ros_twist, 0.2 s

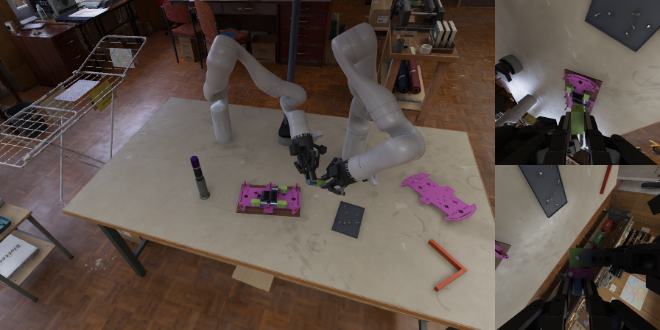R 432 183 974, 77 39 -51, 24 56 79, 19. L 439 239 970, -23 -57 -79, 87 24 -42, 18. Camera 1136 250 1712, -66 -28 -69, -32 94 -8

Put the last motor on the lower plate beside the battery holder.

right_twist: {linear: {x: 0.000, y: 0.000, z: 0.000}, angular: {x: 0.00, y: 0.00, z: 0.00}}
right_gripper: {position: 0.009}
left_twist: {linear: {x: 0.000, y: 0.000, z: 0.000}, angular: {x: 0.00, y: 0.00, z: 0.00}}
left_gripper: {position: 0.009}
